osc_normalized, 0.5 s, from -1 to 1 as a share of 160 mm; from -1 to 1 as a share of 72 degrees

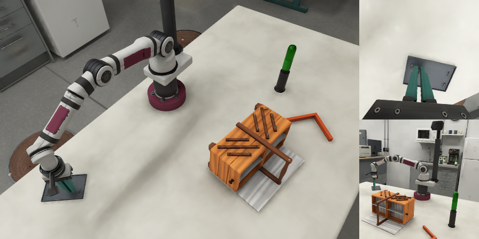R 41 -555 29, -1 -1 -100, -63 -77 1, 6. Camera 645 -603 921, -44 45 -78, 77 64 -6

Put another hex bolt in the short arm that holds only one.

[-0.080, 0.149, 0.108, 0.001, 0.003, 0.340, 0.91]
